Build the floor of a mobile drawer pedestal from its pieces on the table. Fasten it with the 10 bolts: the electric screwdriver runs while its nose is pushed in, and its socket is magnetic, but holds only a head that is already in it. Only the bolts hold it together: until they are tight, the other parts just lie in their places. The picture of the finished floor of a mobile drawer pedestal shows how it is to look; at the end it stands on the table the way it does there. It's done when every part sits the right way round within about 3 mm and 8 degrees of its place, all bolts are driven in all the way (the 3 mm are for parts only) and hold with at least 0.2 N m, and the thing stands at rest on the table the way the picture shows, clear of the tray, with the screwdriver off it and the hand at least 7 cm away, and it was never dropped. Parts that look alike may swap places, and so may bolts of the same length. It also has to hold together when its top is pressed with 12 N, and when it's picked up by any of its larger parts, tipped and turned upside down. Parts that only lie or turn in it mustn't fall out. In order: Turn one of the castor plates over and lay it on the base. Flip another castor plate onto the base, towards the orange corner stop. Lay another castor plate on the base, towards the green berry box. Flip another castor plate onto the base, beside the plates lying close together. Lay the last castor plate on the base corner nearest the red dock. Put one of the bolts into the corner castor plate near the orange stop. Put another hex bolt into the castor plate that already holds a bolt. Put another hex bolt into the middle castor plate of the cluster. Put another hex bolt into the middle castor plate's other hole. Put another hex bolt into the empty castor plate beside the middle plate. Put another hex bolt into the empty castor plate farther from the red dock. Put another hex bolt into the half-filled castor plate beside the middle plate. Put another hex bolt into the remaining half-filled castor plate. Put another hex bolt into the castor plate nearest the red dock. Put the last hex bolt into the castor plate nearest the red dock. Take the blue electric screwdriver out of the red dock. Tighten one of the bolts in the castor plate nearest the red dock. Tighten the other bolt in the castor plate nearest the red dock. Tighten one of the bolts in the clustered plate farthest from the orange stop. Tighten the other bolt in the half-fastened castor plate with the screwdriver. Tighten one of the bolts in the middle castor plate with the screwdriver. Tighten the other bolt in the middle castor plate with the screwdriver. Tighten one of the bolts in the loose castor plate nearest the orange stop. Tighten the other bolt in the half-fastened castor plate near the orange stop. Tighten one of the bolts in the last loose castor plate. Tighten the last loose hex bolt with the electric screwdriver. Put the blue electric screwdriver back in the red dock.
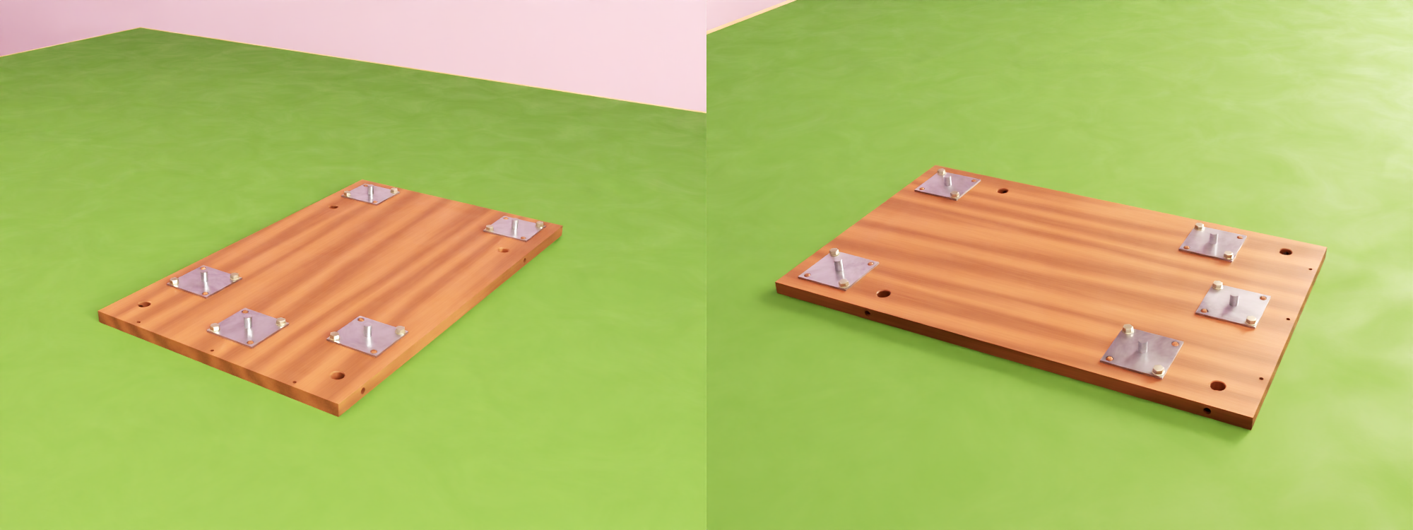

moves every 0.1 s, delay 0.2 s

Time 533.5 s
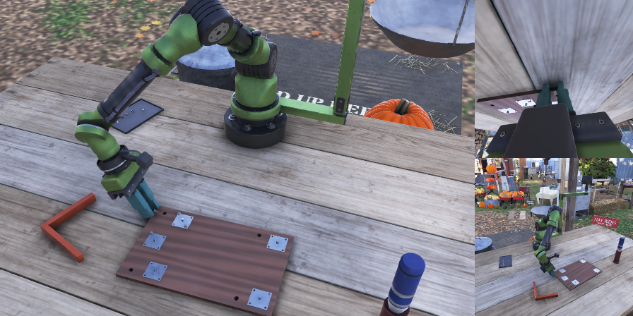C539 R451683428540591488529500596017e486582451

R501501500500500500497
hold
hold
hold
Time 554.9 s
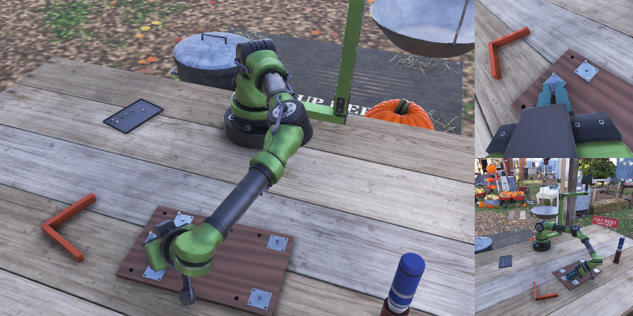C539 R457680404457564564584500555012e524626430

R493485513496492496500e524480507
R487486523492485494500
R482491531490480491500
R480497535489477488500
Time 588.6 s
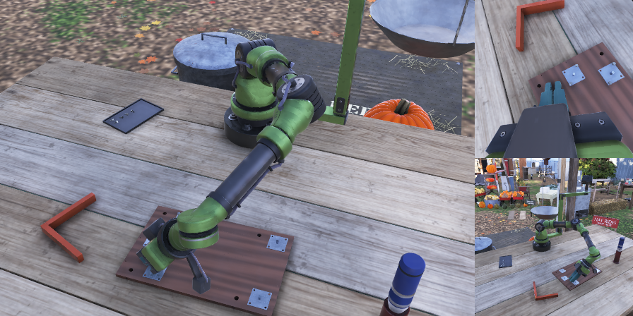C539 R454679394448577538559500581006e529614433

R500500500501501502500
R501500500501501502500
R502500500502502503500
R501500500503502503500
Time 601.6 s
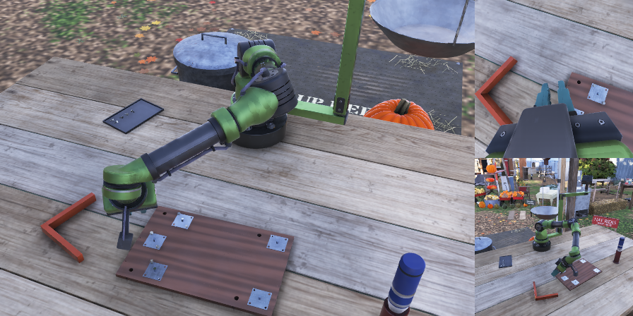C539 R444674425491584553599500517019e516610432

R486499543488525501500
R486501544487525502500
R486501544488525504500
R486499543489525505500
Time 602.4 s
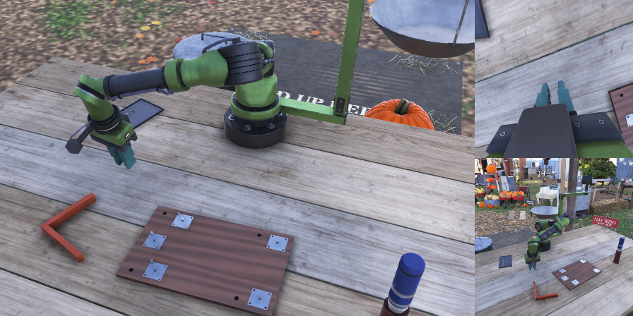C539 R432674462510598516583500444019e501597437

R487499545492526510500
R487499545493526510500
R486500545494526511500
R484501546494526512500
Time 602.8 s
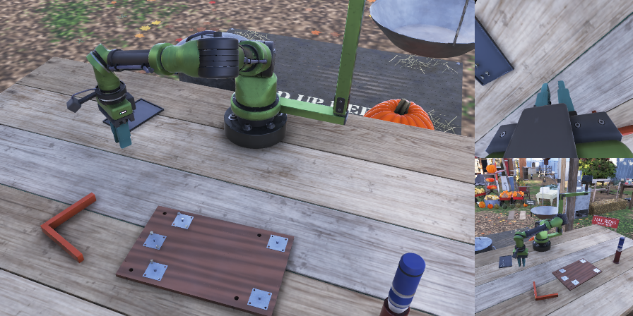C539 R426674482500600500556500417019e491596440

R483501548496526513500
R484500550497527514500
R485501550499527514500e472516508
R486501548500525513500
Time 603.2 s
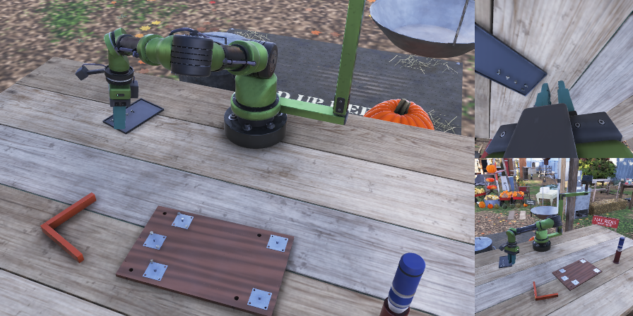C539 R420674502481598496521500402019e478597444

R489505538501520510500
R493511525501514507500
R496513513501507504500
R498510505
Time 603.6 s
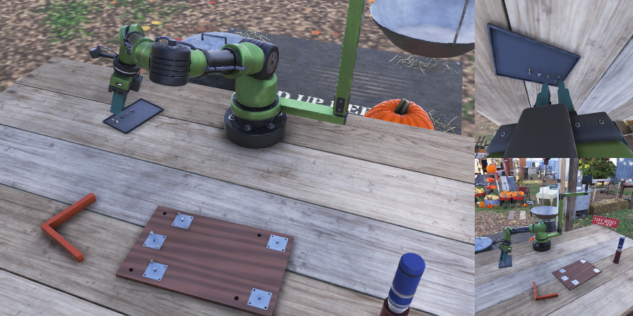C539 R414676520465594504487500401019e467603448

R500506500
hold
hold
R500500500
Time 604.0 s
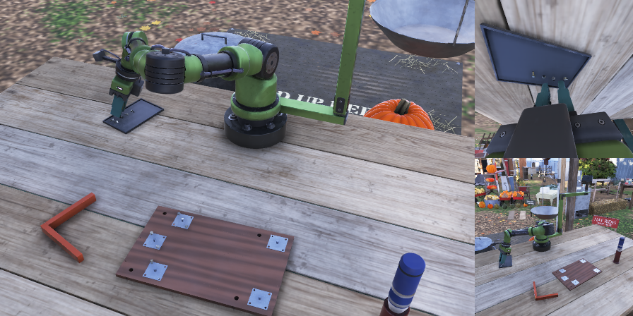C539 R414680522463593506483500401019e464608449

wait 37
R500500500500500500492
hold
R500501500
R500502500
R500503500
R500504500
R500505501
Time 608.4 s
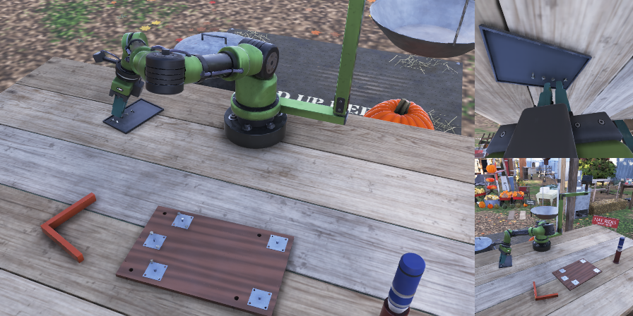C539 R414680522463593506484500401011e464608448

R500505501
R501505500
R501503499
R500502499
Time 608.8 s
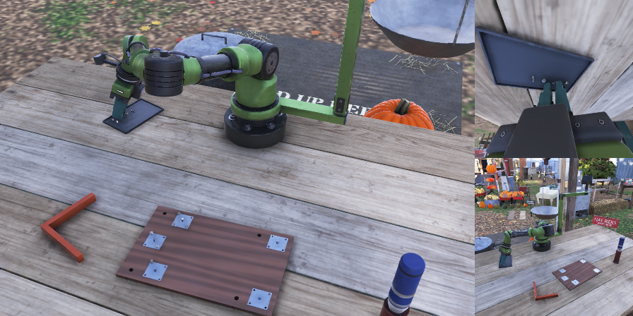C539 R414682522463593506483500401011e464609449

R500501499
R500501499500499500497
hold
hold
hold
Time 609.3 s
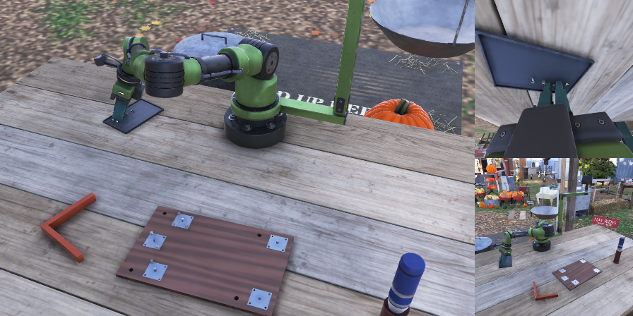C539 R414683522463593506484500401011e464610448

hold
R500501500500500500497
hold
hold
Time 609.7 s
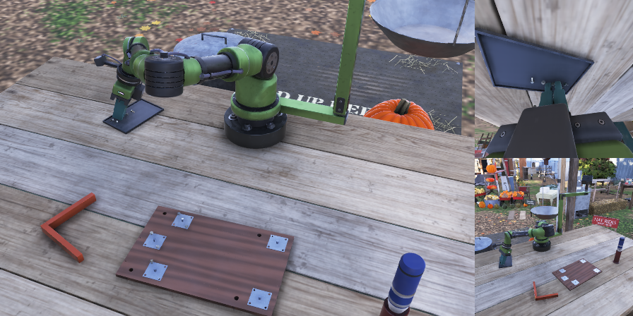C539 R414683522463593506484500401007e464610448

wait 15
R500500501
R500496501e501501499
R500490499
R502482491500494500500
R505476483500486500500
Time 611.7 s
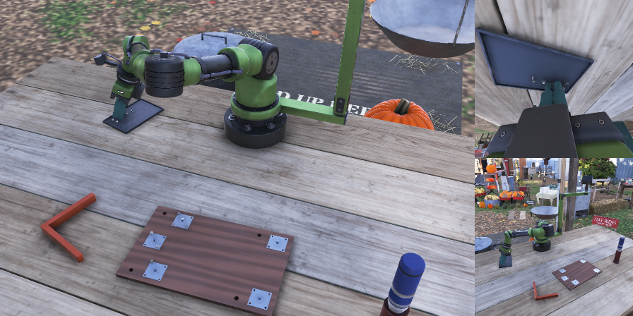C539 R414682522463593506484500401006e464610448

R510483472500477500500
R513494465500470500500
R515500461500466499500
R516501461500465499500
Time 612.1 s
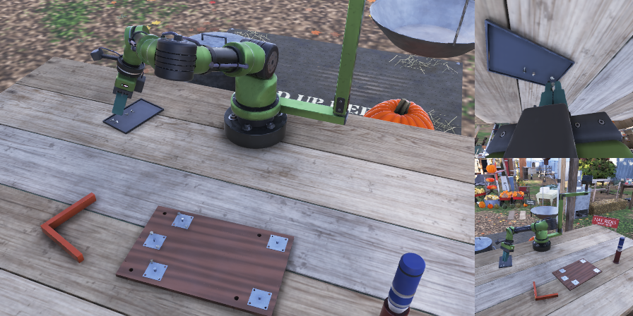C539 R417674513462593497509500400006e470600447

R517502460500465500500
R516501459500465500500e519481503
R516501459499466500500
R516500460499466499500
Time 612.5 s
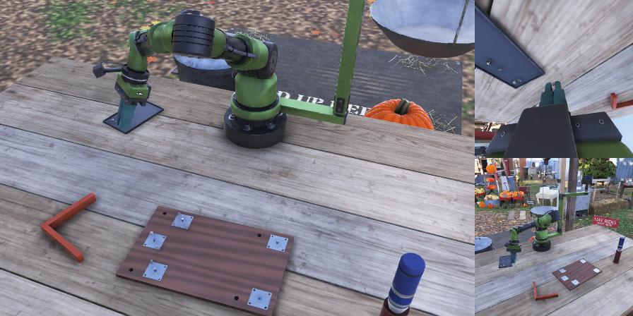C539 R424675496469593479557501418006e479590448

R518500460500466499500
R518500461500465500500
R518500462500465500500
R517500463500466500500e512491504
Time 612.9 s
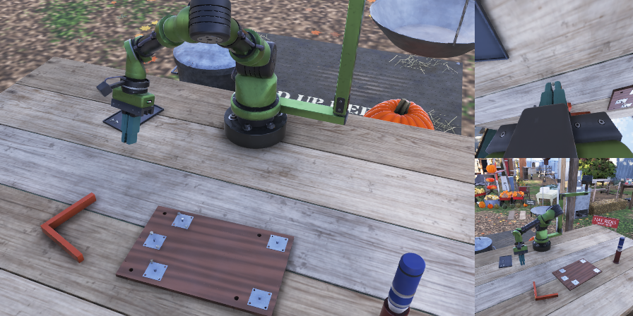C539 R431675479484593467590500456006e487582450

R518500462499466500500
R520499461499466499500
R520499463500466500500
R518499465500466500500
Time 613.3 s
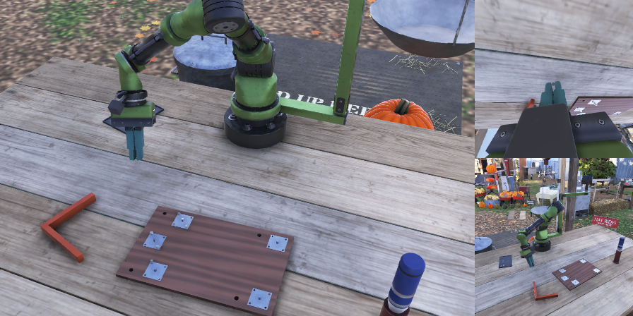C539 R439675463502593463600500505006e493578452

R516499465500466500500e505500499
R515499465500466500500
R516499465500466499500
R516499466499466499500
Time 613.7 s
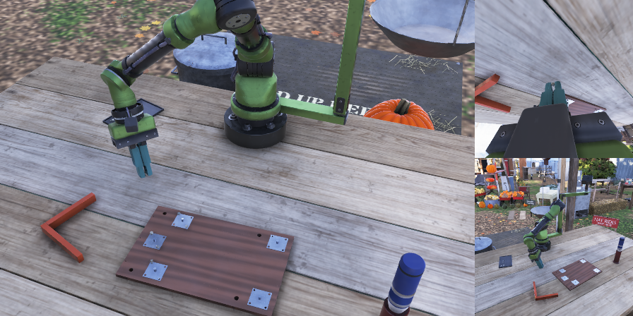C539 R446674447519593469585500553006e497576453

R515499468499467500500
R515501470500469500500
R512506476500476500500e502510490
R507511484500484500500
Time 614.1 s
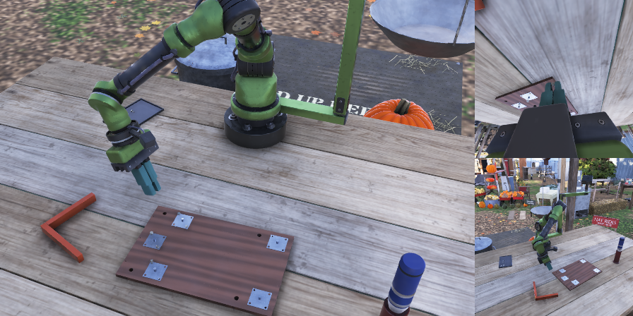C539 R453674433532593482549500587006e498577452

R503512492499492500500
R501510497
R500506500
hold
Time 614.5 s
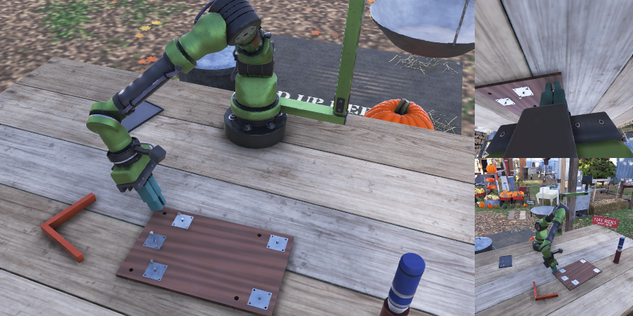C539 R456678427535593489529500596006e498581448

hold
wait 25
R500501500
R500504499
R500505499
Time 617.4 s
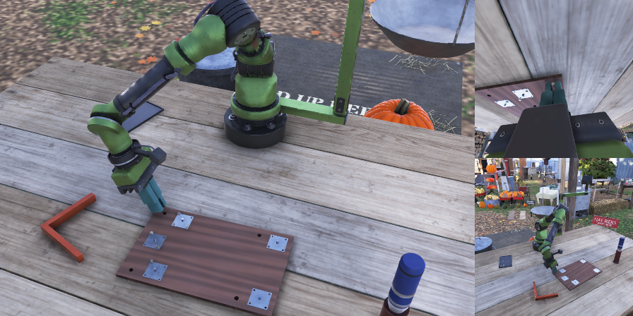C539 R456679427535593488530501595006e498582448

R500505499501500500500
R500503500501500500511
hold
hold
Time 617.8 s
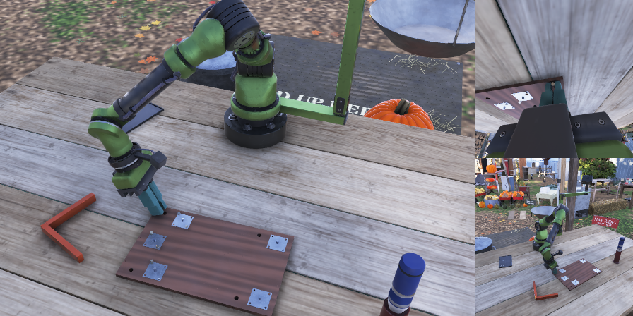C539 R456681427535593489530500595006e497583447

hold
hold
hold
hold
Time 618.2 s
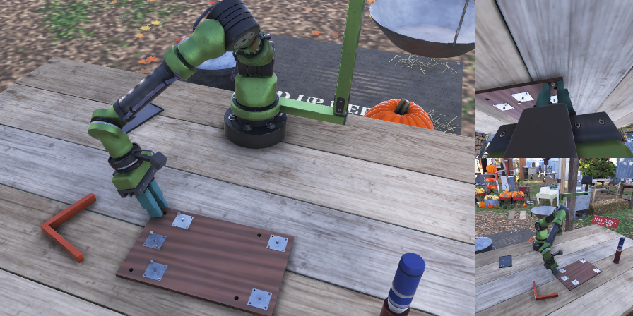C539 R456681427535593489530500595017e497583447

R498498501
R494498502499500499500
R489502503499500498500
R488506504499500498500
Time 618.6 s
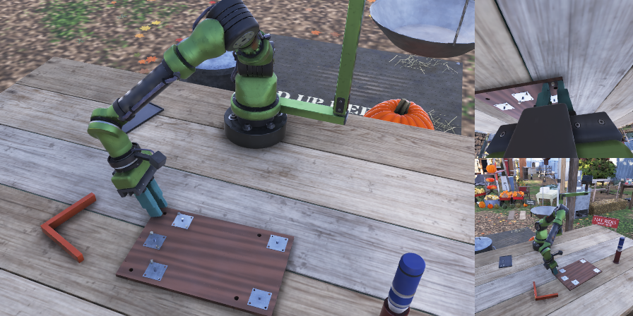C539 R455681427535593489530500595017e497583447

R491504503
R495502502500500499500
hold
hold
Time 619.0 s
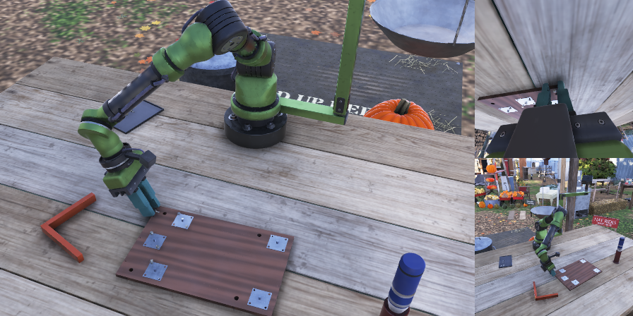C539 R451682428538592488530500595017e492585447

hold
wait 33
R501501499500500499500
R502501499499501498500
R501502499
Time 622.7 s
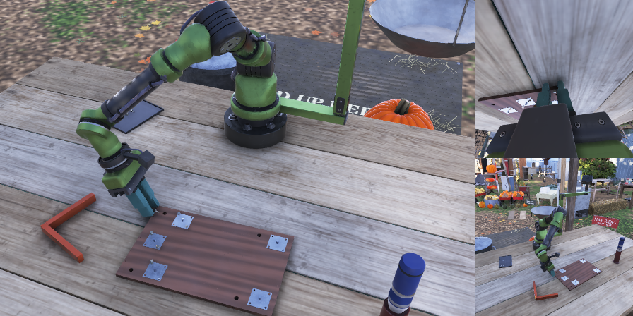C539 R451683428538592488530500595017e491585447

hold
R500501500
R500501500
hold
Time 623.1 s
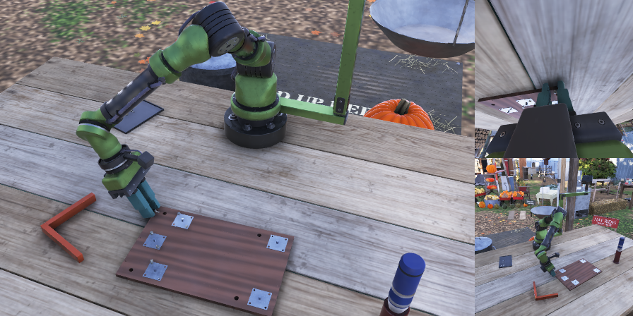C539 R451683428540591487531500595017e491585447

hold
hold
hold
hold
hold
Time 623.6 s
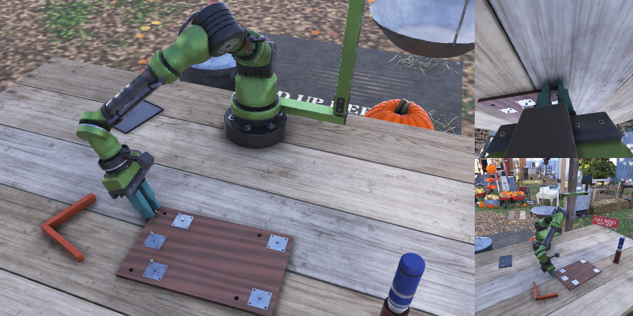C539 R451683428540591487531500595017e491586446

hold
hold
hold
hold
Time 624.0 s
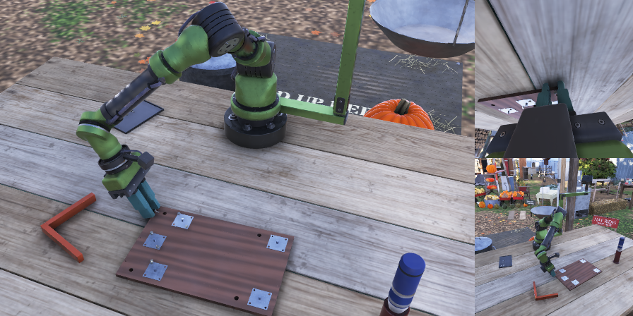C539 R451683428540591487531500595017e491586446

hold
hold
hold
hold
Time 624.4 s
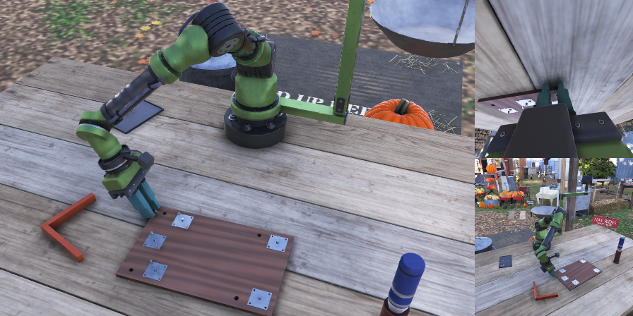C539 R451683428540591487531500595017e491586446

hold
hold
hold
hold
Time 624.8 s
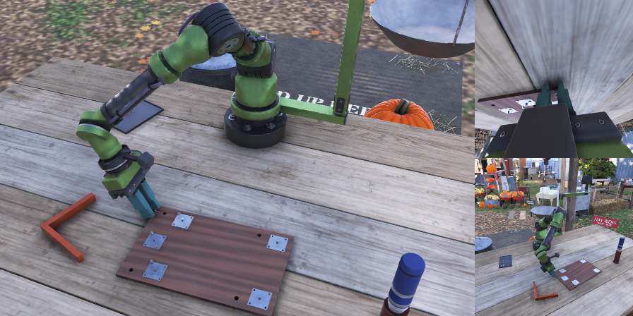C539 R451683428540591487531500595017e491586446

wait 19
R500500500500500499500
R500500500499500498500
R500500500499500498490
hold
hold
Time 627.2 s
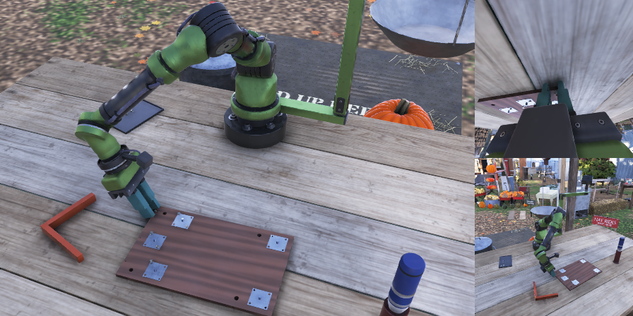C539 R451683428541590486531500595017e490586447

hold
hold
hold
hold
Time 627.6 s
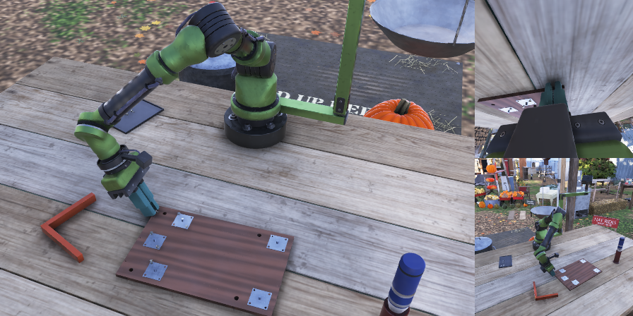C539 R451683428542590486531500595006e489586447

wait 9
R500498500
R500493500
R506488498501500502500
R517486495503500507500
R529489492504501512500e550483502
R537494491505501516500
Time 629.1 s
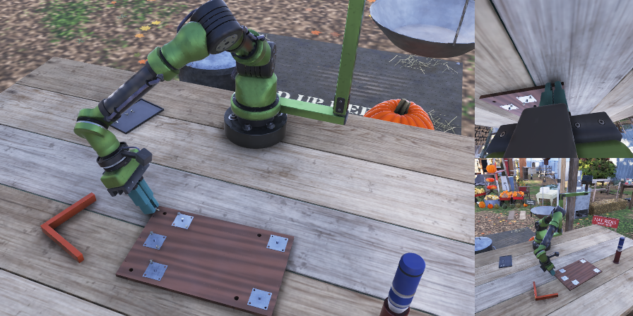C539 R452681428541590487531500595006e491584448

R541498489506501518500
R540498487507501519500
R540497487507502519500e570506512
R541497488507502518500e565509516
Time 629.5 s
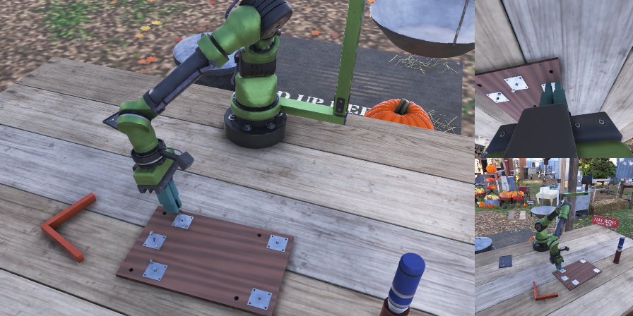C539 R466678424520598493532500595006e516578450

R541498488506501517500e551505521
R539499490506501516500e526492524
R537499491506501515500e502481523
R539498488506502515500e492482517
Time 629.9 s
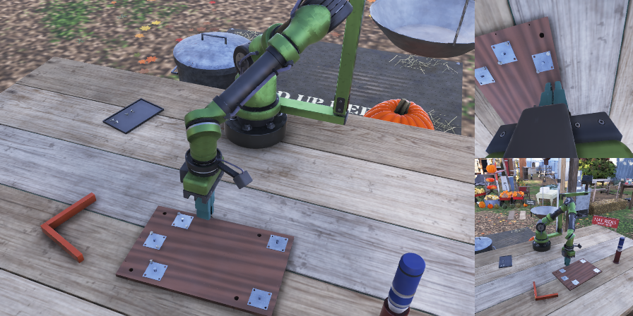C539 R483676419493600502534500594006e542580457

R541497486506502517500e497492508
R540498488506502518500e505503499
R537499491506502516500e510510494
R530502493505502513500e511515491
